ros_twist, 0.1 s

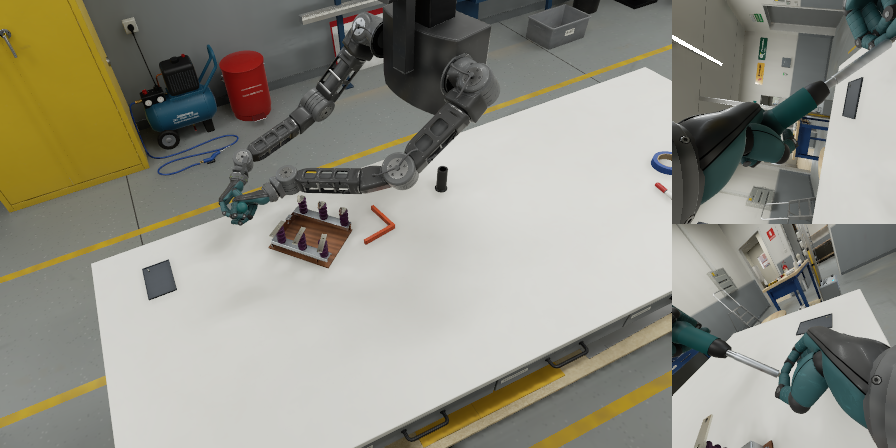R 702 -170 122, 11 87 -47, 99 -15 -4, 0, tips 18 39 106, 19 51 108, 7 44 66, -10 42 59. L 761 -21 229, 73 40 -55, -65 64 -41, 0, tips 36 -63 103, 19 -36 69, 6 -35 68, -9 -32 63. Base. Camera 1077 1098 1340, -36 -60 -71, -81 58 -8

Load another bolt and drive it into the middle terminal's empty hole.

right_twist: {linear: {x: 0.000, y: 0.000, z: 0.000}, angular: {x: 0.00, y: 0.00, z: 0.00}}
right_gripper: {position: 0.000}
right_thumb: {thumb_x: 0.000, thumb_y: 0.000, thumb_z: 0.000}
right_index: {index_x: 0.000, index_y: 0.000, index_z: 0.000}
right_middle: {middle_x: 0.000, middle_y: 0.000, middle_z: 0.000}
right_ring: {ring_x: 0.000, ring_y: 0.000, ring_z: 0.000}
left_twist: {linear: {x: 0.009, y: 0.000, z: -0.002}, angular: {x: 0.00, y: 0.00, z: 0.00}}
left_gripper: {position: 0.000}
left_thumb: {thumb_x: 0.000, thumb_y: 0.000, thumb_z: 0.000}
left_index: {index_x: 0.000, index_y: 0.000, index_z: 0.000}
left_middle: {middle_x: 0.000, middle_y: 0.000, middle_z: 0.000}
left_ring: {ring_x: 0.000, ring_y: 0.000, ring_z: 0.000}
cmd_vel: {linear: {x: 0.000, y: 0.000}, angular: {z: 0.00}}
